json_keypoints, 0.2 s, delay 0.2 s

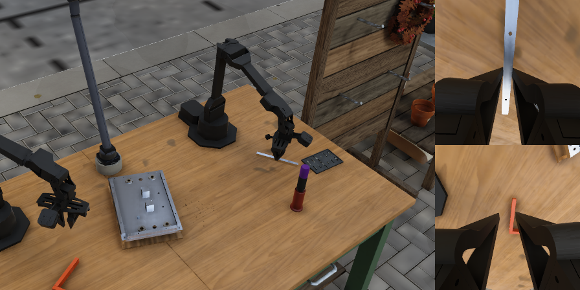R 325 -327 921, 0 0 -100, 79 61 0, 23. L 400 516 839, 0 0 -100, -51 86 0, 11. Camera 1455 -764 2194, -58 52 -63, 63 77 7
{"right": {"points": [325.4, -327.8, 1041.2, 308.0, -340.4, 921.2, 341.9, -314.5, 921.1]}, "left": {"points": [400.4, 516.3, 958.8, 392.5, 529.3, 838.8, 408.1, 503.1, 838.9]}}

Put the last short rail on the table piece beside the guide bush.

{"right": {"points": [324.7, -328.3, 1041.1, 306.8, -341.1, 921.3, 340.8, -315.2, 921.0]}, "left": {"points": [414.9, 432.9, 963.6, 409.1, 440.7, 843.5, 421.2, 424.2, 843.6]}}
